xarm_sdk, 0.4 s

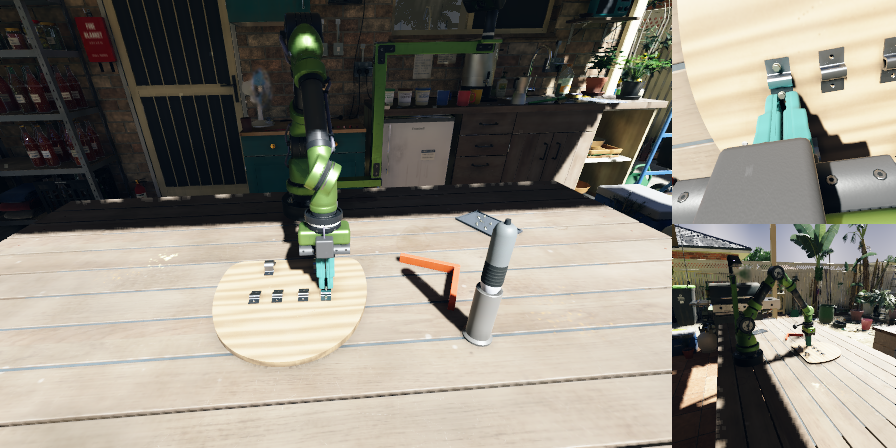R 403 37 29, 5 -1 -100, -3 -100 0, 6. Camera 906 29 422, -88 5 -47, 7 100 -2
arm.set_servo_cartesian([403.5, 37.3, 28.6, 179.7, -3.0, -1.5])
arm.set_gripper_position(55)

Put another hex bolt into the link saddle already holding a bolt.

arm.set_servo_cartesian([403.2, 35.4, 26.4, 179.6, -3.0, -1.4])
arm.set_gripper_position(33)
